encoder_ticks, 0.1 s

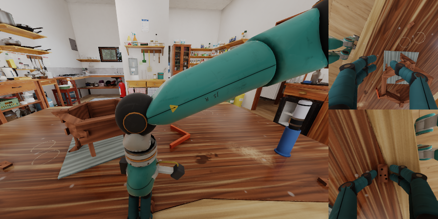R joints 86 24 -95 93 -102 67 100, 375 18 16, 0 0 -100, -98 17 0, 28, tips 0 -23 145, 12 22 146, -12 22 146. L joints 100 83 -84 101 -74 87 62, 448 338 291, 0 0 -100, 91 41 0, 29, tips 0 24 146, 12 -23 147, -12 -23 146. Torso joints 485. Base. Head -5 20. Camera 201 -9 322, 93 -9 -34, -9 -100 0
3026,2321,966,3108,893,2814,3182,28,0,-23,145,12,22,146,-12,22,146,3185,2998,1087,3195,1207,3041,2751,29,0,24,146,12,-23,147,-12,-23,146,485,0,0,2048,1986,2277

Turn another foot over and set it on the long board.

3025,2320,965,3106,892,2812,3181,9,0,-19,145,12,18,146,-12,18,146,3186,2999,1088,3195,1207,3042,2751,30,0,24,146,12,-23,147,-12,-23,146,484,0,0,2048,1986,2277
